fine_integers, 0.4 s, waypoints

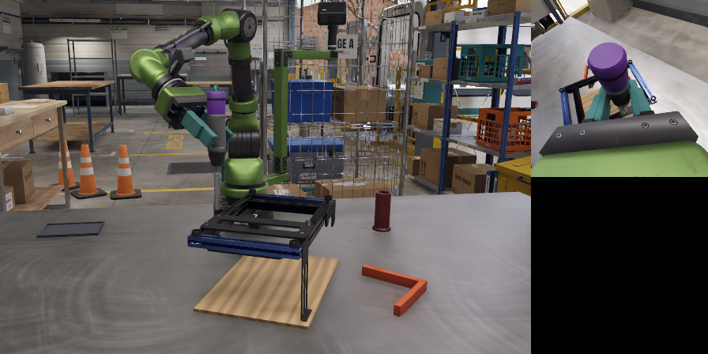R 241 -371 295, 83 2 -56, 5 -100 3, 36. Camera 859 -1052 431, -58 78 -22, 80 60 0
24073,-37124,29513,27739,847,14651,3574

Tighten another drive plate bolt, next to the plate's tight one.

25205,-41629,30450,27192,-1088,14408,2633
